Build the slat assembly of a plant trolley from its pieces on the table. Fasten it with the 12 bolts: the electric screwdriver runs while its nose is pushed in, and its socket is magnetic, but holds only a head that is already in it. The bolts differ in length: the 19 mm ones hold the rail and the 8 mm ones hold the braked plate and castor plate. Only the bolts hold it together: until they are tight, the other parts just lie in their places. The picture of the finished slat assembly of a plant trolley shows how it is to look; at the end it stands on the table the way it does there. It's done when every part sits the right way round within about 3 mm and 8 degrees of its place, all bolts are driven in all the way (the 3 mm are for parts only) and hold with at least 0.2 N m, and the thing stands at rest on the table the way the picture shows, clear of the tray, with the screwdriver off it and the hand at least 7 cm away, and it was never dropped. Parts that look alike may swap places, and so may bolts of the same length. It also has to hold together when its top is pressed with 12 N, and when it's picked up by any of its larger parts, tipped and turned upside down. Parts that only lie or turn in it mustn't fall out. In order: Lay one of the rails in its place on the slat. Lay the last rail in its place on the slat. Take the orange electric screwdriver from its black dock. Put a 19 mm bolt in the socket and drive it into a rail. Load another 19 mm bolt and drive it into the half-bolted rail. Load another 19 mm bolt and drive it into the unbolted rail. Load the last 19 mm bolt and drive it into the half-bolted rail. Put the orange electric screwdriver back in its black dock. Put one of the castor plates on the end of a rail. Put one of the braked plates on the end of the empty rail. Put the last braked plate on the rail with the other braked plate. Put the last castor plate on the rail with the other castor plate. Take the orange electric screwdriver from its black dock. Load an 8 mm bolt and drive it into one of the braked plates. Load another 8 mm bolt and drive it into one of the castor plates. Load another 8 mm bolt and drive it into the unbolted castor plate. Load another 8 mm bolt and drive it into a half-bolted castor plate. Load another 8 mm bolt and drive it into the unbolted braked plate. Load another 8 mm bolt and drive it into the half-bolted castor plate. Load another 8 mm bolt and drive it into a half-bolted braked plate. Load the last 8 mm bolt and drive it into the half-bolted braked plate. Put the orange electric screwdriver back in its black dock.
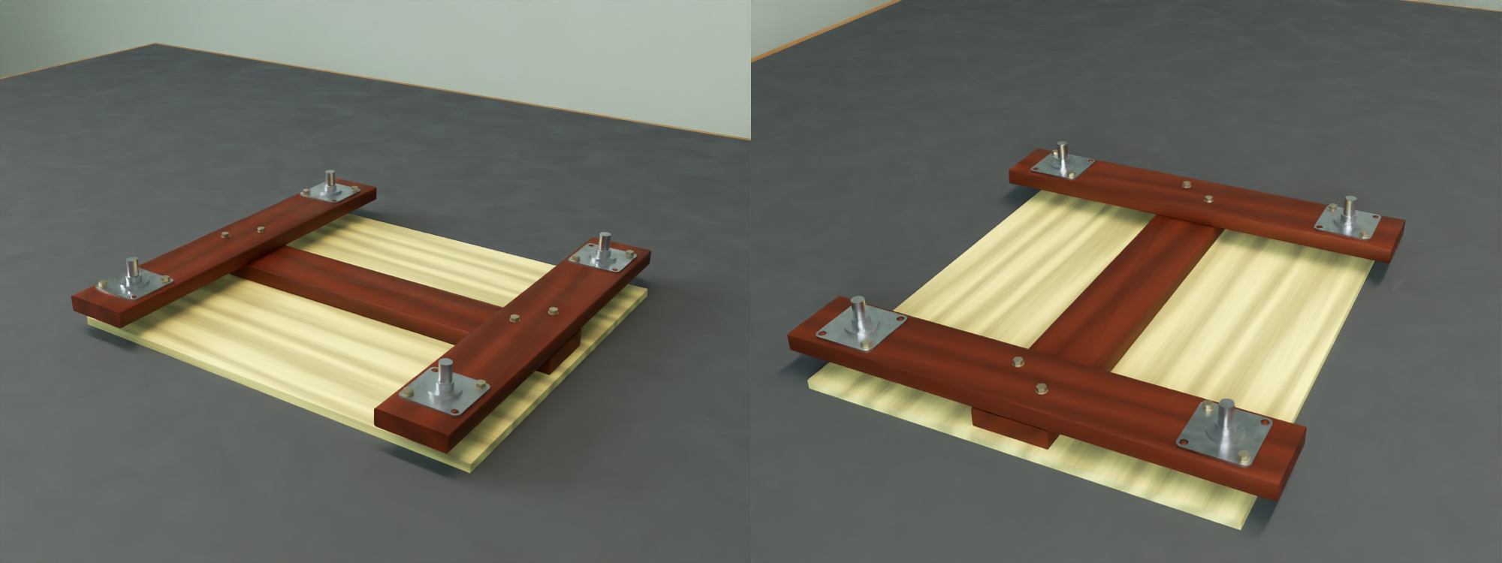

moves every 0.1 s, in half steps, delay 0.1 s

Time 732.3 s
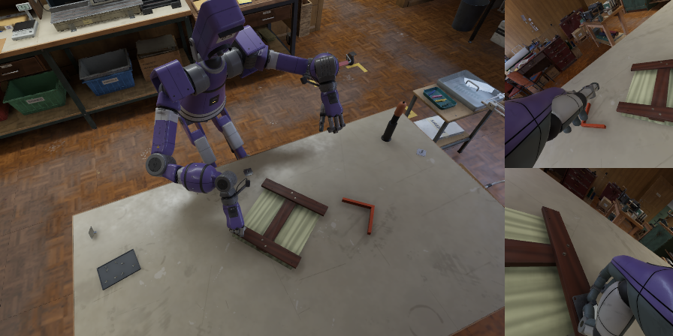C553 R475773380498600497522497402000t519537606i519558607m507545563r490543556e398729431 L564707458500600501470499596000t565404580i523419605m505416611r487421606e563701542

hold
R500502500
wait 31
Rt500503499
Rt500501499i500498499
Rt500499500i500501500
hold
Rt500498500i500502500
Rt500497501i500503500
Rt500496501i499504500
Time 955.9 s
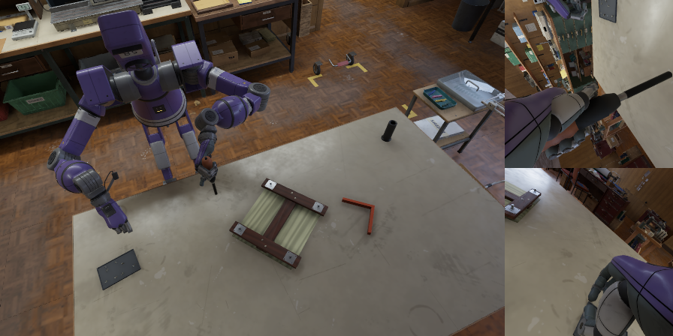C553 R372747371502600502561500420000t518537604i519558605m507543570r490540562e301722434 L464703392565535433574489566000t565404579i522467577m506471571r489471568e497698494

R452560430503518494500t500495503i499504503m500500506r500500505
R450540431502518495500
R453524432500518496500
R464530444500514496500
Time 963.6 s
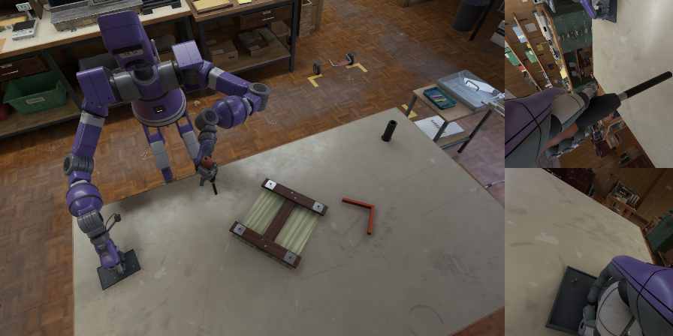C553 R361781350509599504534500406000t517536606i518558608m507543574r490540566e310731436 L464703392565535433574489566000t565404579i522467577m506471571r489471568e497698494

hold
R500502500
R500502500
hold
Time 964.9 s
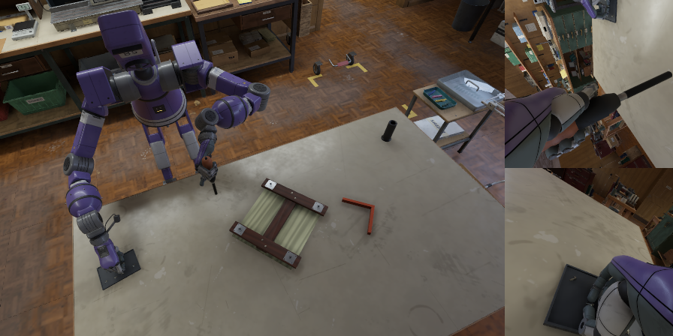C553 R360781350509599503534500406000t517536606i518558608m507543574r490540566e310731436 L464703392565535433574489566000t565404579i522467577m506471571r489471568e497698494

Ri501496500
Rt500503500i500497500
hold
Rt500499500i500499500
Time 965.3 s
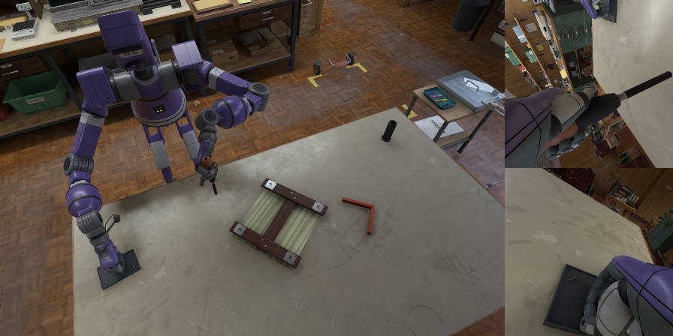C553 R360781350509599503534500406000t518539606i519553607m507543574r490540566e310731436 L464703392565535433574489566000t565404579i522467577m506471571r489471568e497698494

R498504501t501502498i501497498m500500498r500500498
Rt501503497i501496497m500500497r500500497
Rm500500497e516520510
Rt500504498m500500497r500500497
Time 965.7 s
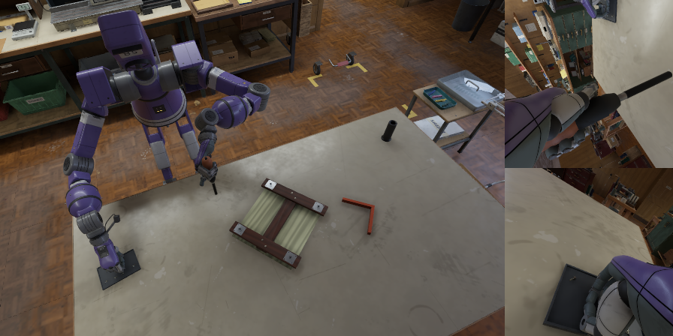C553 R360781350510599503534500406000t518540606i519553607m507544573r490540565e310731436 L464703392565535433574489566000t565404579i522467577m506471571r489471568e497698494

Rm500500497r500500497
Rm500500497
R500498500t500503499i500496499m500500497r500500497
R500494500m500500497
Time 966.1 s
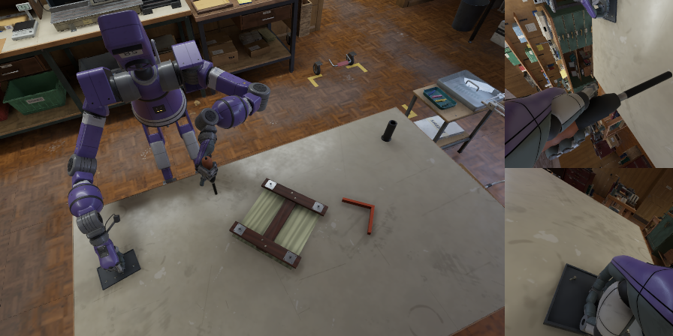C553 R360781350510599503534500406000t518540605i519552607m507544569r490540561e312734437 L464703392565535433574489566000t565404579i522467577m506471571r489471568e497698494

R500488500m500500497r500501497
R502484499m500500497
R501478497m500501498
R499474498r500501499
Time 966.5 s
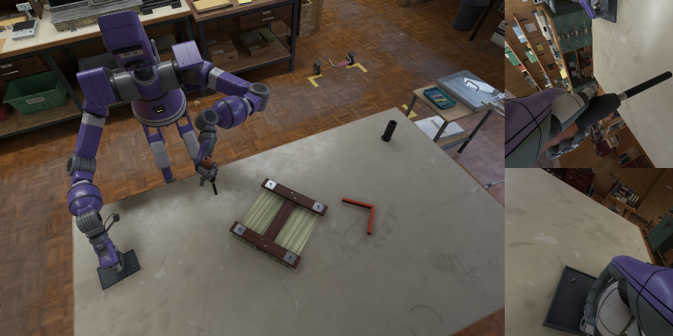C553 R360779350509599504534500406000t518539606i519552608m507544565r490541558e311733437 L464703392565535433574489566000t565404579i522467577m506471571r489471568e497698494

R498476501
R501482502
R503490501
hold
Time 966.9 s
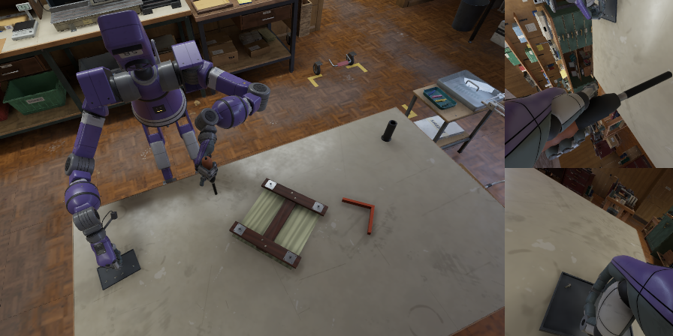C553 R360775350509600503534500406000t518539606i519552608m507545564r490542557e310732436 L464703392565535433574489566000t565404579i522467577m506471571r489471568e497698494

R500498500
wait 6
Ri501497498
hold
hold
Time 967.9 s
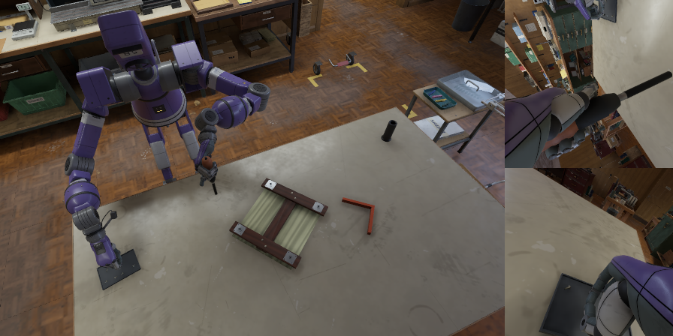C553 R360774350509599503534500406000t518539606i519552608m507545564r490542557e310732436 L464703392565535433574489566000t565404579i522467577m506471571r489471568e497698494

hold
hold
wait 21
R500494500
R501486502 L496500497501502502500
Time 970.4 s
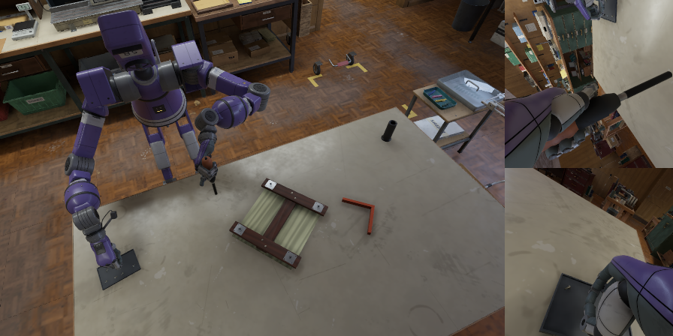C553 R360774350509599504534500406000t518539606i520552608m507545564r490542557e310732436 L464703392565535433574489566000t565404579i522467577m506471571r489471568e497698494

R505468504498496501500 L494498497502502504500
R509452509496488502500 L494498497502502504500
R515446515496480502500 L493498495503504505500
R523450522495470503500 L492498493505504504500
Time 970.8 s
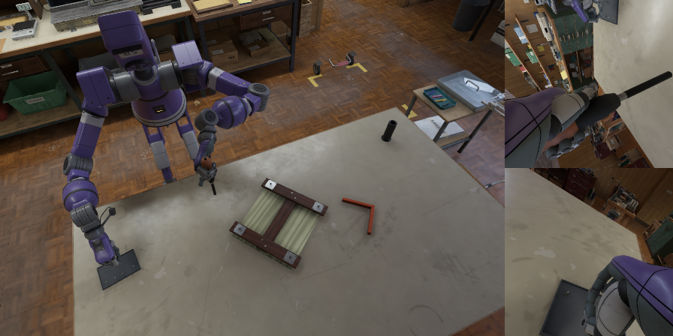C553 R361768351509600502537499407000t518539606i520552608m507545564r490542557e309730435 L463703391564537432575489565000t565404579i522467577m506471571r489471568e497698493

R529456525493464504500 L491498491505504506500
R528458528494464505500 L487498489504506507500
R528458528493464504500 L485498485505508509500
R531460529493464504500i500497497 L485498485507508510500
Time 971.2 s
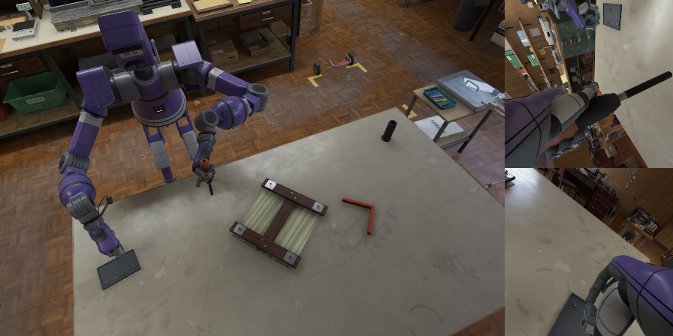C553 R367758356505600499559496419000t518539606i520552608m507545564r490542557e307727434 L461703389560541431578490562000t565404579i522467577m506471571r489471568e496698492

R531462529493462504500 L482498482507510510500
R530464527493462504500t501503499 L481500481508510511500
R531468529492462502500 L483500480508512511500
R531472529494464501500 L484500482507512512500
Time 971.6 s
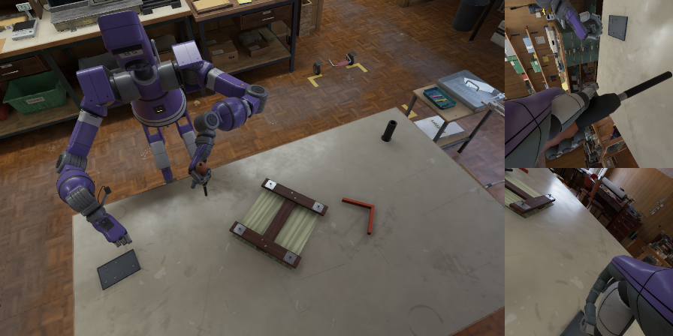C553 R373750362503600495579494438000t518539606i519552607m507545564r490542557e307725432 L457703385552548430582493556000t565404579i522467577m506471571r489471568e494697488

R532476531494462501500 L481500481507510512500
R531480529493464499500 L481500481508510511500i500501494
R529486530493464499500 L481498481508510511500
R528490528493464499500 L482500482508510511500
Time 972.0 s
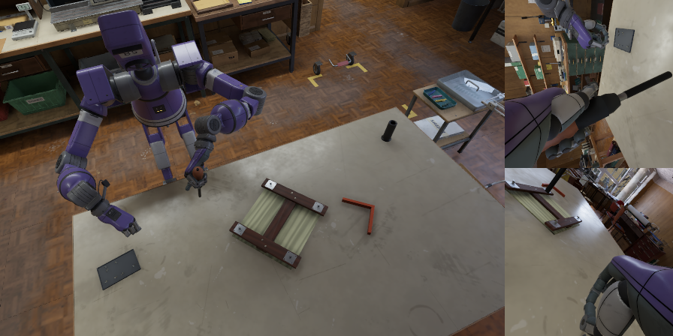C553 R380744368504599490592492463000t518540606i519552607m507545564r490542557e308723431 L452704381542556429587497549000t565404579i522467577m506471571r489471568e492696485

R529492530491462500500 L479500482508512511500m499498493
R529496530492462497500 L481500481508512511500
R529498530491464496500 L480500479508510511500
R528500528491464496500 L481502481508510511500
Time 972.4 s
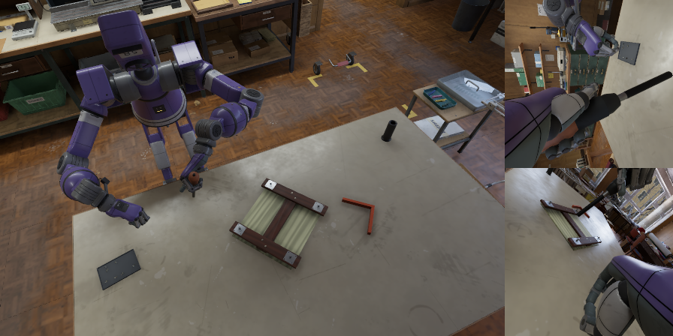C553 R386743374508599485599490490000t518540606i519552607m507545564r490542557e310724430 L448704377532563429591502542000t565404579i522467577m506471570r489471567e489695480

R527500529490464494500 L482500482506510511500
R526500527491466491500t500502499 L484500482506510511500
R524500528490466489500 L484500483507508510500m500498493
R525498530489466488500 L484500483507508510500
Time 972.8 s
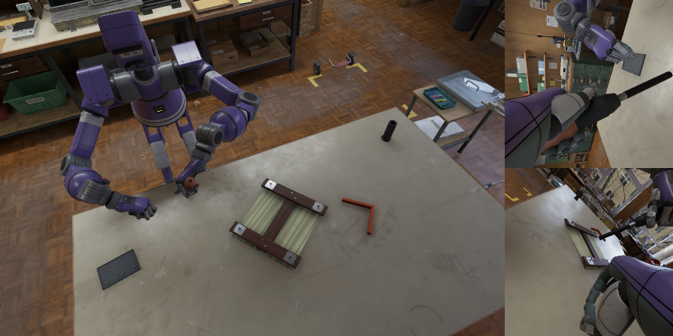C553 R392743379516597482598487514000t518540606i519552607m507545564r490542557e313725430 L444705373523568430593506536000t565404579i522467577m506471570r489471567e486695476

R525498530487468484500 L485498485506508508500
R525498530486470482500 L485500488506508508500
R523498526485470481500 L486500491504506507500r500498494
R522496525486472478500 L487502493504504507500e491496491
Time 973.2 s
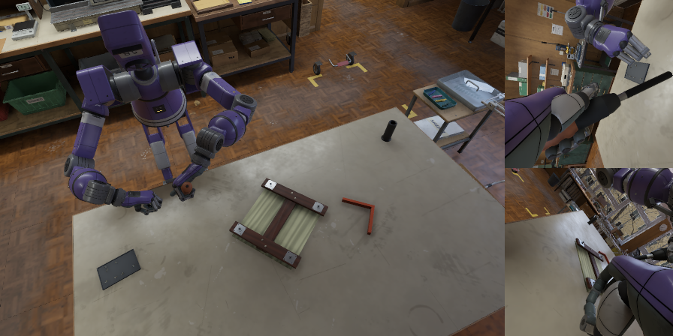C553 R399742386532592478588479542000t518539606i519552607m507545564r490542557e314728431 L440706369513573433595511530000t565404579i522467576m506472570r489471567e482695472

R521496523488474477500 L488504495505504504500
R521498523488474477500 L485504497505504504500m499498493r499498493
R518500522487474475500 L484508499505504504500
R521498523487474475500 L485508501502504504500
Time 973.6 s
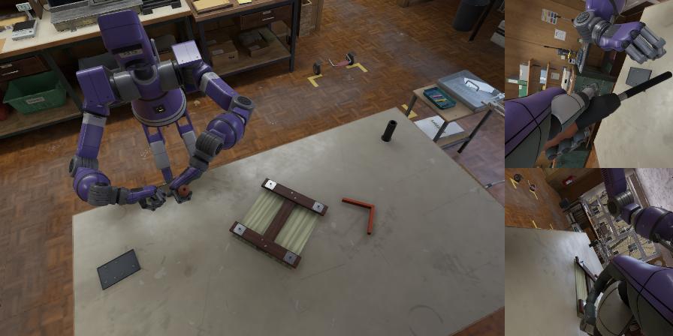C553 R404741391551583478574471561000t518539606i519552607m507545564r490542557e316732434 L437707368508575434595514528000t565404579i522467576m506472570r489471567e480695470

R520498521487476475500 L486508503502502504500m499498493
R521498523487476475500 L487508505
R517500520489478479500 L488508507
R517498516490480481500 L489508506
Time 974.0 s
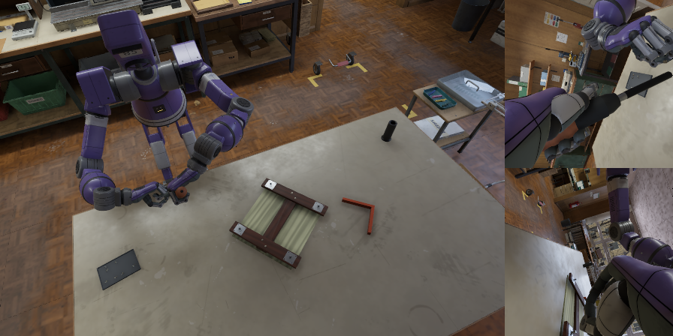C553 R409740396569570482555465576000t518539606i519552607m507545564r490542557e319736436 L434709369505576435595516526000t565404579i522468576m506472570r489472566e479696469

R513498511493484486500 L494506505
R509500509494488489500 L494506505503502501500
R506498508495490491500 L496504505
R505500506496494493500 L495502503
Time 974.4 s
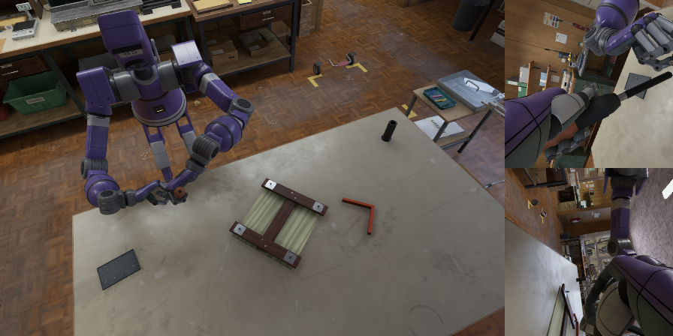C553 R412740399579560487541465584000t518539606i519552607m507545564r490542557e323738437 L432711370505576435595516526000t565404579i522468576m506472570r489472566e479697470

L497500504500500500500
R501500502 L499500503
hold
hold
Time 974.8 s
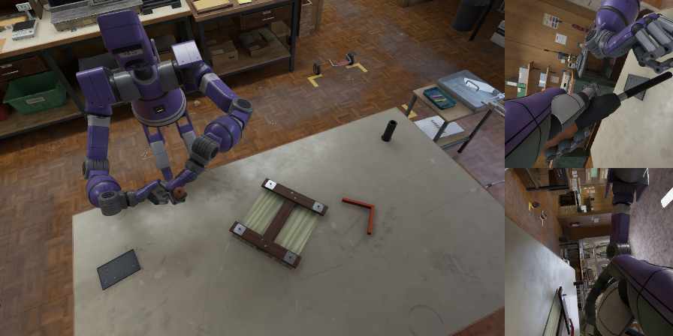C553 R413739400581557488537465586000t518539606i519552607m507545564r490542557e324738437 L432711370505576435595516526000t565404579i522468576m506472570r489472566e479698470

R500500500500498500500
hold
hold
hold
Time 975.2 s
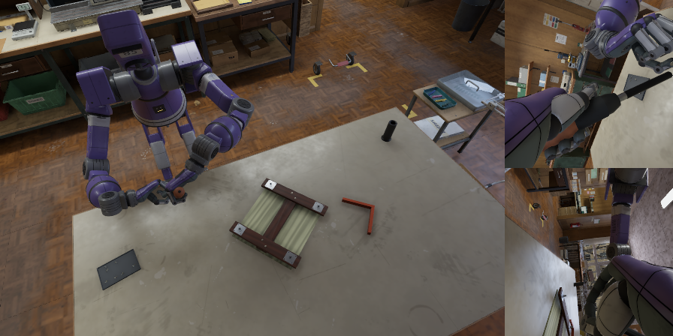C553 R413739400581557489537465586000t518539606i519552607m507545564r490542557e324738437 L432711370505576435595516526000t565404579i522468576m506472570r489472566e479698470

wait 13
Ri501496497
hold
hold
Rt499502500
hold
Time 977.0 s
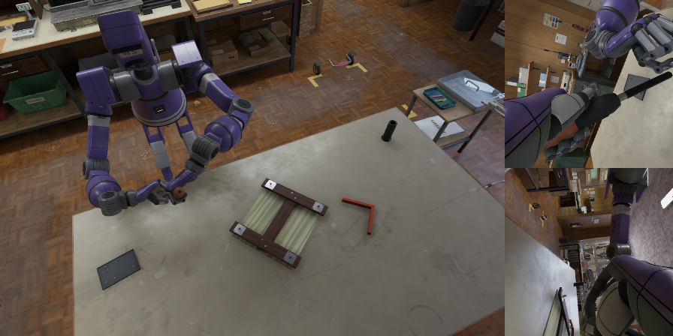C553 R413739400581557489537465586000t518539606i519552607m507545564r490542557e324738437 L432711370505576435595516525000t565404579i522468576m506472570r489472566e479698470

hold
hold
hold
hold
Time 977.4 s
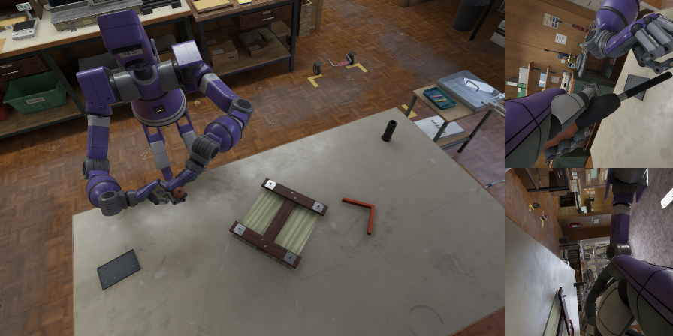C553 R413739400581557489537465586000t517539606i519552607m507545564r490542557e324738437 L432711370505576435595516525000t565404579i522468576m506472570r489472566e479698470

hold
Rt500502499
hold
hold
hold
